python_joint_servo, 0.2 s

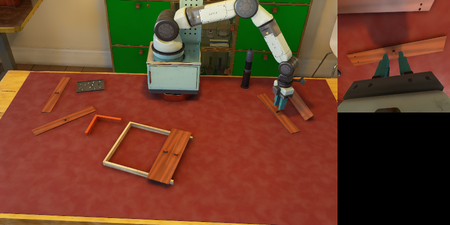R joints -84 65 -17 79 25 39 125, 155 519 48, 0 1 -100, 93 38 1, 28. Camera 1525 58 1129, -77 -4 -64, -5 100 -1
arm.servo_j([-1.474, 1.138, -0.298, 1.382, 0.431, 0.685, 2.189])
arm.gripper.move(0.028)

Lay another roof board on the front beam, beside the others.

arm.servo_j([-1.470, 1.162, -0.294, 1.369, 0.433, 0.677, 2.187])
arm.gripper.move(0.017)
